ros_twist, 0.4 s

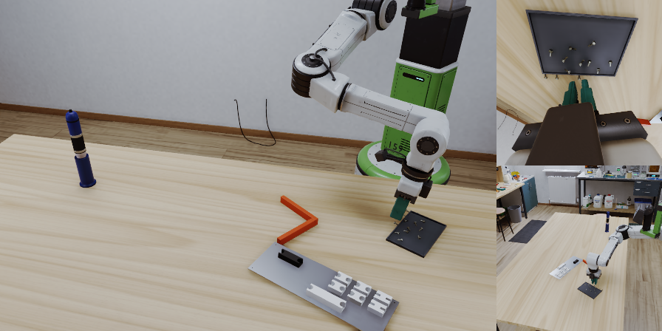R 662 373 40, 4 -14 -99, 93 37 -2, 11. Base. Camera 1517 776 721, -56 -64 -53, -75 66 0

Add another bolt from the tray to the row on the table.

twist: {linear: {x: 0.003, y: 0.046, z: 0.017}, angular: {x: 0.09, y: 0.07, z: 1.31}}
gripper: {position: 0.015}
cmd_vel: {linear: {x: 0.000, y: 0.000}, angular: {z: 0.000}}
